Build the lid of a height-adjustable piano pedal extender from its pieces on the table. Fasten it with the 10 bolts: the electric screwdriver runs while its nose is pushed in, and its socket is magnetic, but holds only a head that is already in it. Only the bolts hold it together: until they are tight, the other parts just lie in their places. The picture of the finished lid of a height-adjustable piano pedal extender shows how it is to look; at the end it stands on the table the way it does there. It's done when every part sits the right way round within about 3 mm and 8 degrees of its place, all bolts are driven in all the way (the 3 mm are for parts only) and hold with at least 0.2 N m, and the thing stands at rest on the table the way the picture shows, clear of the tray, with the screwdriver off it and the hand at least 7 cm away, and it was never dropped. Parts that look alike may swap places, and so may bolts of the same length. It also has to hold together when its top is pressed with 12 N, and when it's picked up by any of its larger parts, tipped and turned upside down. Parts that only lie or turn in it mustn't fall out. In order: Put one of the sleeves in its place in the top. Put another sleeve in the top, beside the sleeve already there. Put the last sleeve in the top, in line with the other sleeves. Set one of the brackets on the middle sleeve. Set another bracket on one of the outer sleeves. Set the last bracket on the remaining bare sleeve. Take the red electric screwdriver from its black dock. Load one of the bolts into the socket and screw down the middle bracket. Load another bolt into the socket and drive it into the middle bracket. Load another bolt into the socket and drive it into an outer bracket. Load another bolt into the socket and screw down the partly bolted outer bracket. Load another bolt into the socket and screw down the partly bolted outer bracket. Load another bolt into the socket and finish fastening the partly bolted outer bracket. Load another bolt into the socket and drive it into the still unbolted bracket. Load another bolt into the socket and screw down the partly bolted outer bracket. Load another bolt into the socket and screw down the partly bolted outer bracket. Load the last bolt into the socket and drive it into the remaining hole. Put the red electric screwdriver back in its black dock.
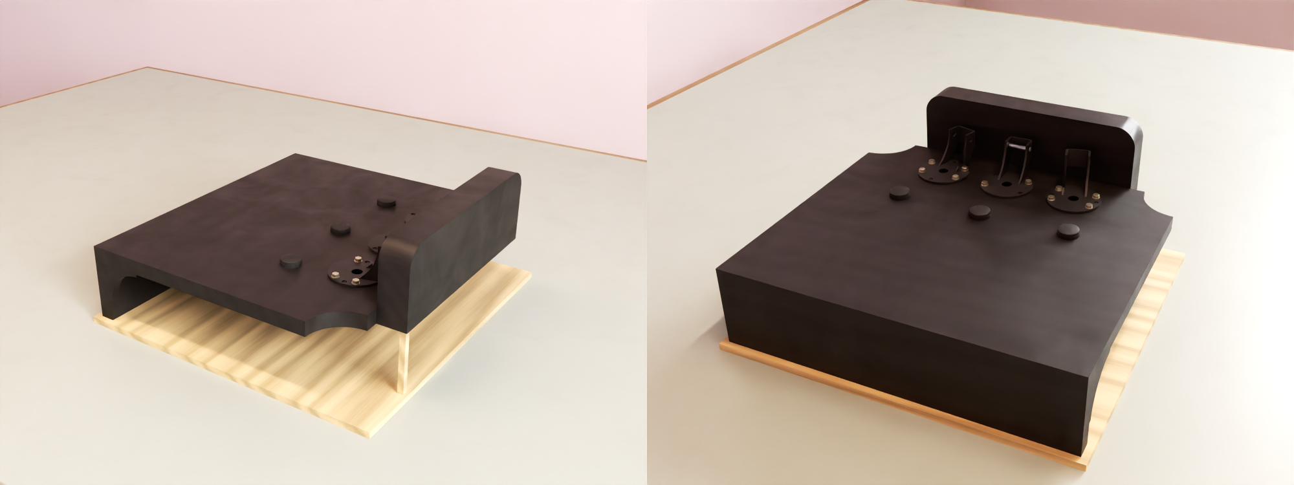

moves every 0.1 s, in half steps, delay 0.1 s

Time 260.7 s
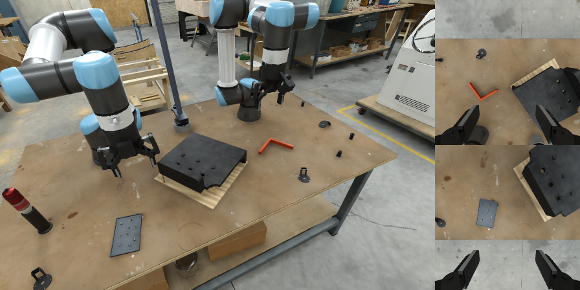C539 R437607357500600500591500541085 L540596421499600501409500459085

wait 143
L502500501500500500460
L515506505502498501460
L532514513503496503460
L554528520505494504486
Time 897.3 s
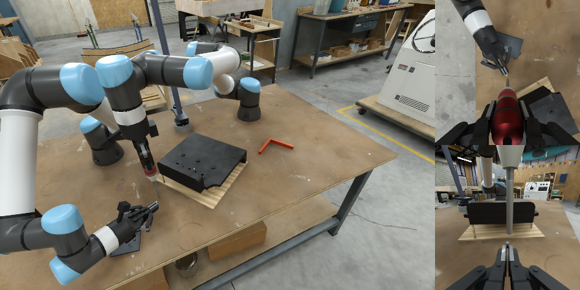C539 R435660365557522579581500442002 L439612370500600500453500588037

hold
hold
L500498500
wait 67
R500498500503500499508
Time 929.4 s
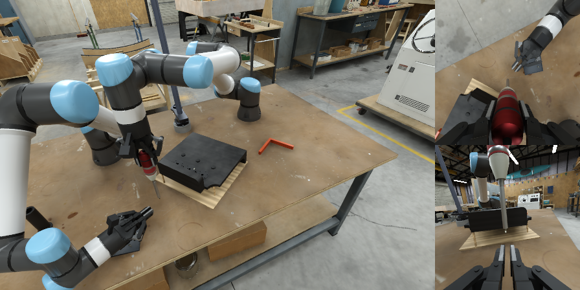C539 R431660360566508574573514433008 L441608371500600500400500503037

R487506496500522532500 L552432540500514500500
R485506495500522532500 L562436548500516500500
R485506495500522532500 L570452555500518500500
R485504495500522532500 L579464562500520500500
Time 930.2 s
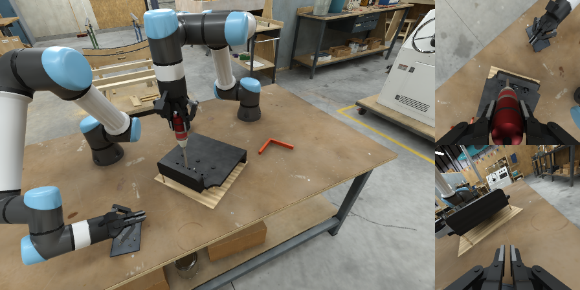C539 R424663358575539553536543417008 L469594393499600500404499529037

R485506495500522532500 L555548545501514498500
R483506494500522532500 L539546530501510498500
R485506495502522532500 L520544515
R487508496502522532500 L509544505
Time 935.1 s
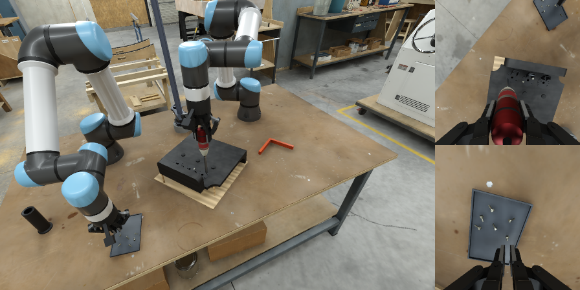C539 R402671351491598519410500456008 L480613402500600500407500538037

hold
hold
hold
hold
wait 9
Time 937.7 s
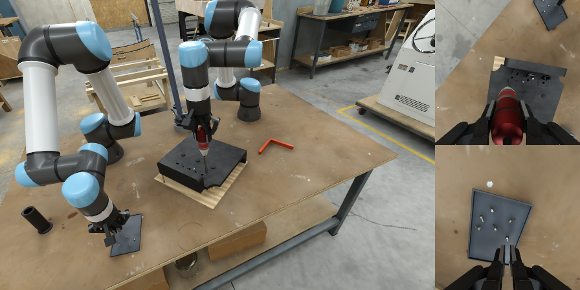C539 R402672352490598519411500455008 L480613402500600500407500538037

R499510502
R497510501500498500500
R497510501500496500500
R499508502
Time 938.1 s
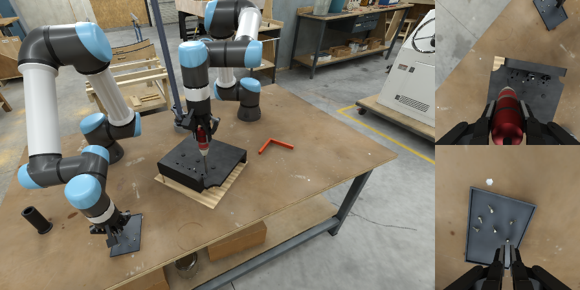C539 R402674352490598519412500453008 L480613402500600500407500538037

R502506501
R502504501
R499504502
hold
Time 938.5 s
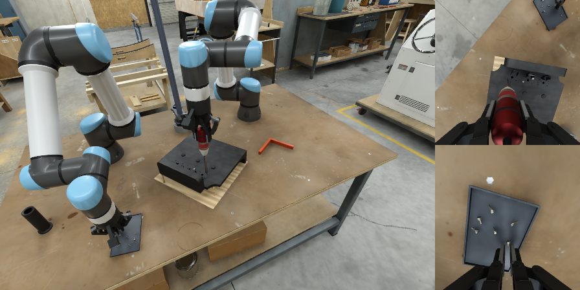C539 R402675352490598519412500453008 L480613402500600500407500538037

R500502500
R500504500
hold
R499504502
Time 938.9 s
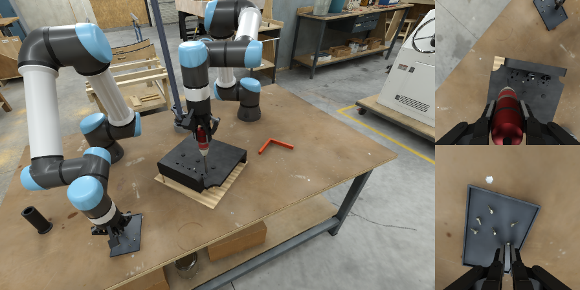C539 R402676352490598519412500453008 L480613402500600500407500538037

R499504502
R497504501
hold
R500500500
hold
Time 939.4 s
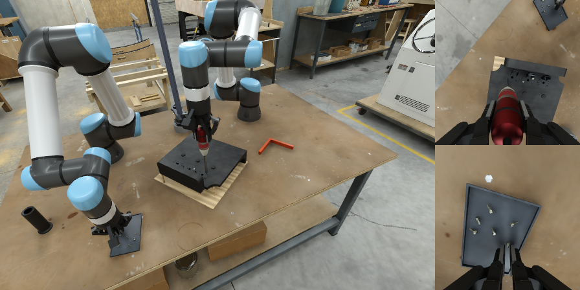C539 R402676353490598519412500453008 L480613402500600500407500538037

hold
hold
hold
hold
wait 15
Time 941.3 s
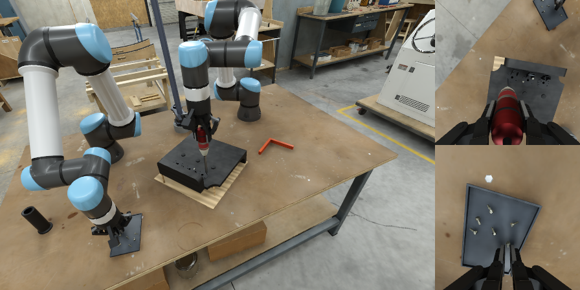C539 R402676353490598519412500453008 L480613402500600500407500538037

hold
hold
hold
hold
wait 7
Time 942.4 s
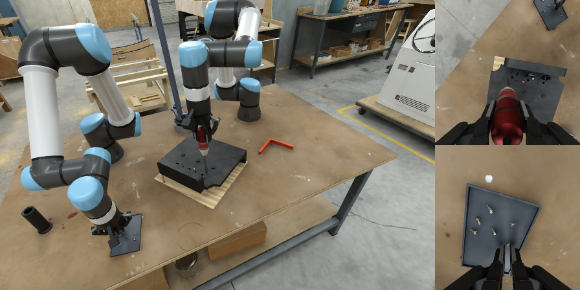C539 R402676353490598519412500453008 L480613402500600500407500538037

hold
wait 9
R498500499498500499500
R498500499492500498500 L500500500
R498500499491500495500 L500502500
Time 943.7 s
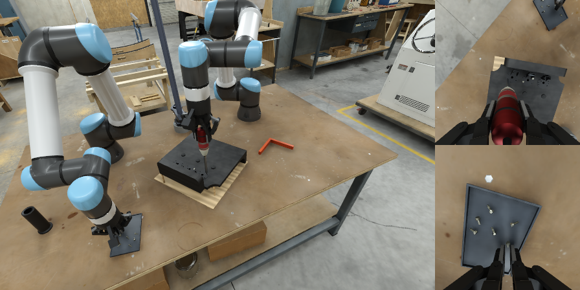C539 R402676352490598518412500453008 L480613402500600500407500538037

L500504500
R500502500498500499500 L500504500
hold
L500500500
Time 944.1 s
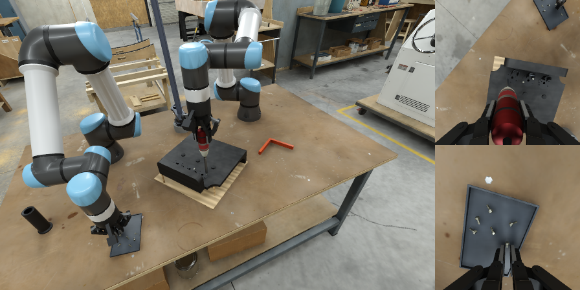C539 R402676352492599514412500453008 L480615402500600500407500538037

L502502501
L502502501
L500504500
hold
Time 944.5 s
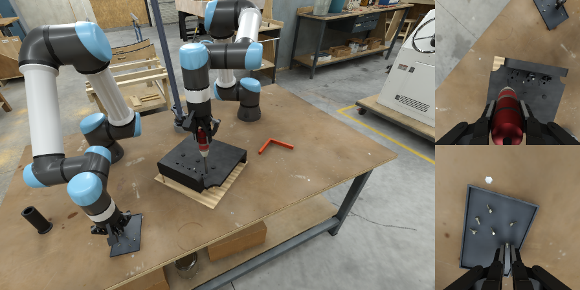C539 R402676352492599514412500453008 L481615402500600500407500538037

R500500500
L500504500
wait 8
L500502500
L502498501
L502498501
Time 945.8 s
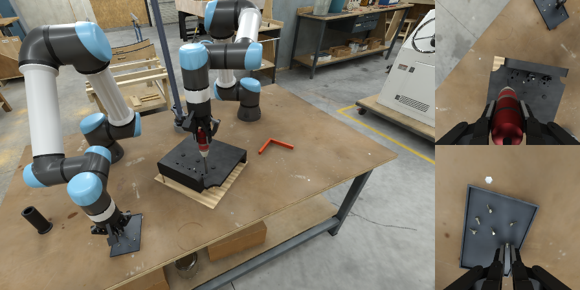C539 R402676352492599514412500453008 L481615401500600501407500538037

hold
L501500498
L501502498
L500502500
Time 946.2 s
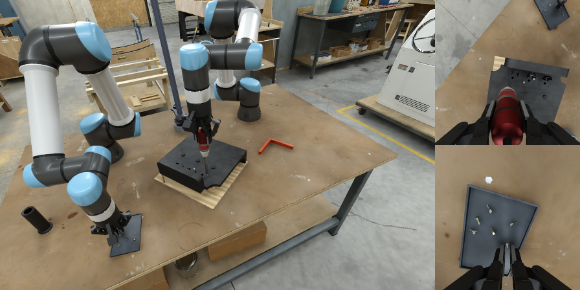C539 R402676352492599514412500453008 L481616401500600501407500538037

hold
hold
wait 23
R503498499508500502500
R503496499513500506500
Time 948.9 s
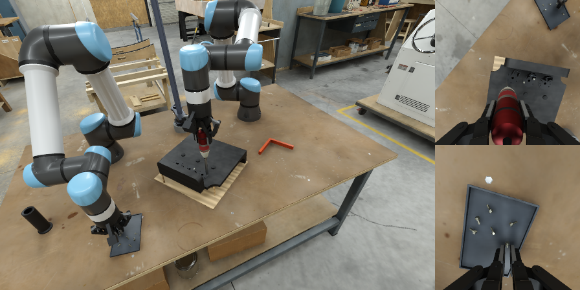C539 R402676352492599515412500453008 L481616401500600500407500538037

R500498500511500506500
hold
hold
hold
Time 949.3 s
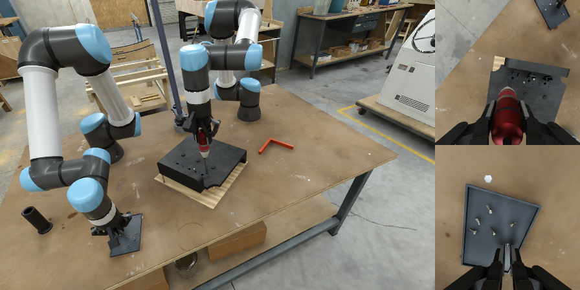C539 R402676352489597520412500453008 L481616401500600500407500538037

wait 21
R500500500498500499500
R502502501496500499500
R503502499496500499500
hold
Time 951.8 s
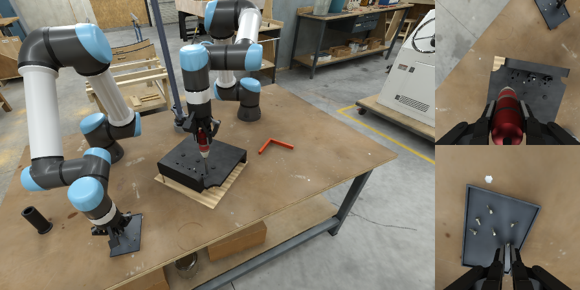C539 R402676352490598519412500453008 L481616401500600500407500538037

hold
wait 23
R498498499506500502500
R497498501511500506500
hold
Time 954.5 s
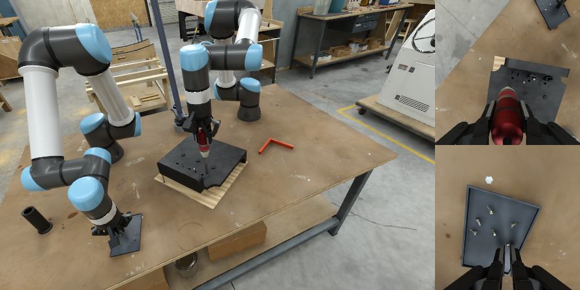C539 R402676352489597521412500453008 L481616401500600500407500538037

R500500500
hold
hold
hold
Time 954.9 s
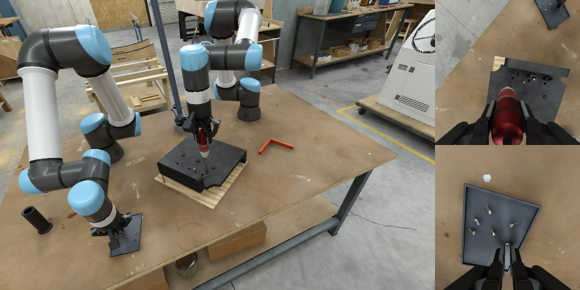C539 R402676352487597523412500453008 L481616401500600500407500538037

hold
hold
hold
hold
hold
hold
hold
hold
hold
hold
hold
hold
hold
hold
hold
hold
hold
hold
hold
hold
hold
R503498499502500501500
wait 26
R500502500
hold
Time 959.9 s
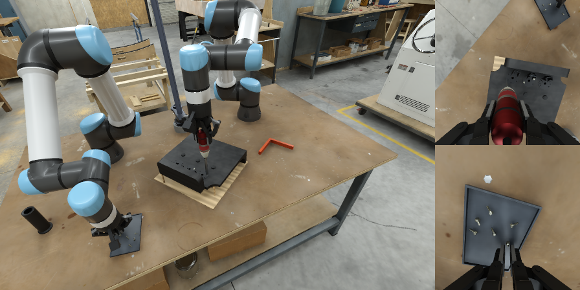C539 R402676352487596524412500453008 L481616401500600500407500538037

R500502500
hold
hold
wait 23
R500500500500500500492 L500500500
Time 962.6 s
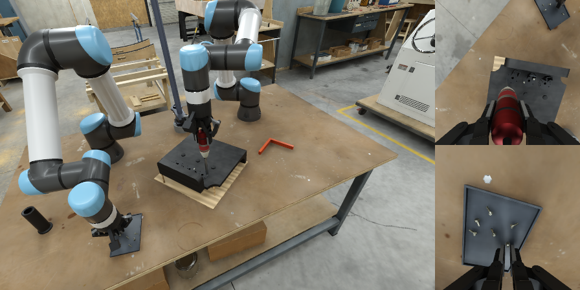C539 R402676352487596524412500453008 L481616401500600500407500538037

L500502500
L497504501
L498506499
L498508499
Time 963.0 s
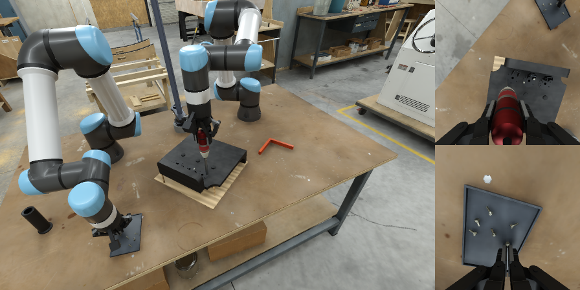C539 R402676352487596524412500453002 L480616401501600500407501538037

L498512499
R500500500500500500506 L499510502
L501508503
hold
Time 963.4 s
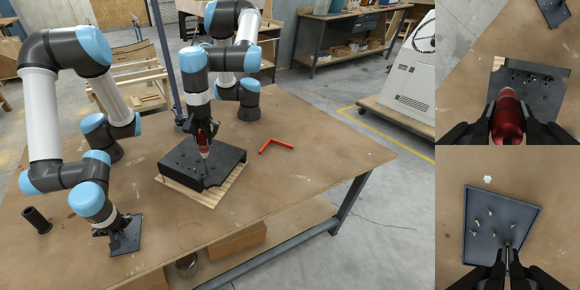C539 R402676352487596524412500453002 L481617402501600500407501538037

L501508503
R500494500
R501482496
R504476495
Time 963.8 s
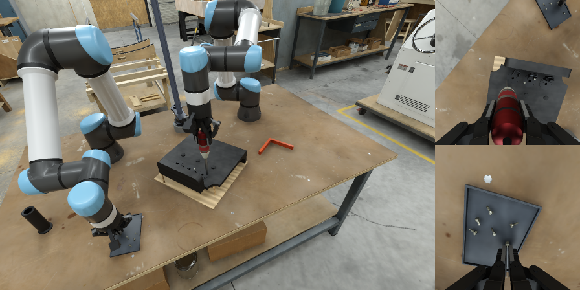C539 R402674352487596523412500453002 L481617402501600500407501538037

R504476495 L498508499
R502484494 L499508497
R501492496
hold
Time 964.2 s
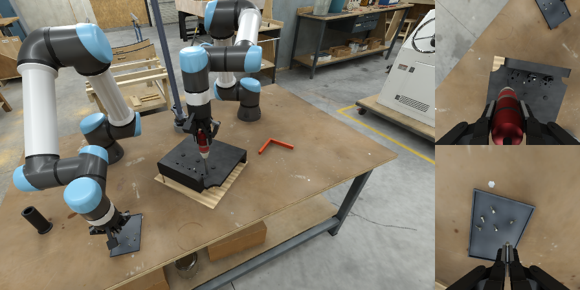C539 R403671351487596524412500453002 L480617402500600501407500538037

hold
hold
hold
hold
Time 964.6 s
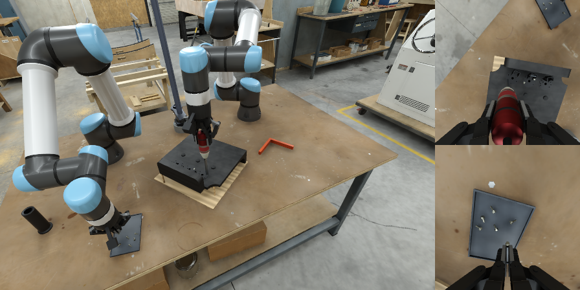C539 R403671351487596524412500453002 L480617402500600500407500538037

hold
hold
hold
hold
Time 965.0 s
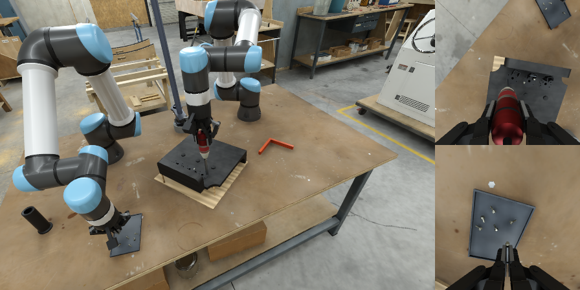C539 R403671351487596524412500453002 L480617402500600500407500538037

hold
hold
hold
hold
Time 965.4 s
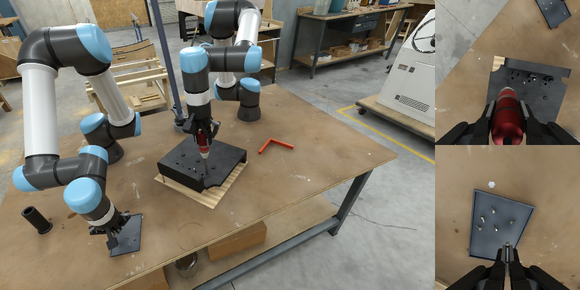C539 R403671351487596524412500453002 L480617402500600500407500538037

hold
hold
hold
hold
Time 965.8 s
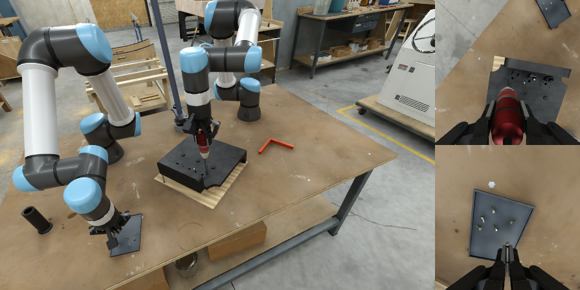C539 R403671351487596524412500453002 L480617402500600500407500538037

hold
hold
hold
hold
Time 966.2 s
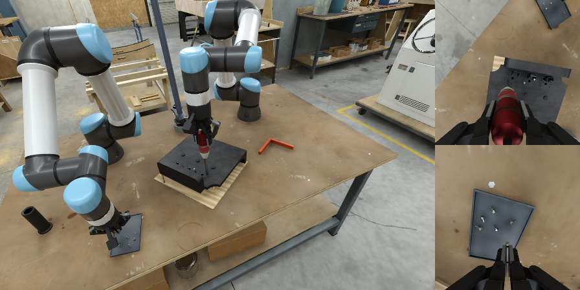C539 R403671351487596524412500453002 L480617402500600500407500538037

hold
hold
hold
hold
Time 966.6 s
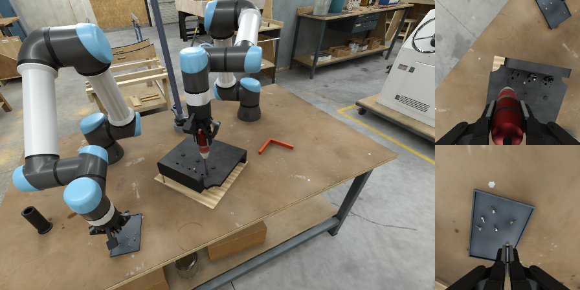C539 R403671351487596524412500453002 L480617402500600500407500538037

hold
hold
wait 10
R502490501501498498500 L500508500
R504480501500496494500
